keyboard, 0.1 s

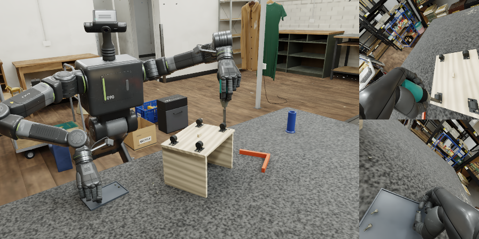R -311 593 803, 3 100 -5, 45 -6 -89, 2, tips 18 35 107, 18 60 108, 6 43 74, -10 40 66, -21 39 60. L 156 297 1004, 1 100 1, -9 -1 100, 29, tips 15 -20 124, 24 -63 125, 6 -64 125, -10 -43 56, -22 -42 51. Base. Camera 600, -2 35 94, 100 4 0

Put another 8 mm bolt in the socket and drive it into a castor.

R> f2 L> x15
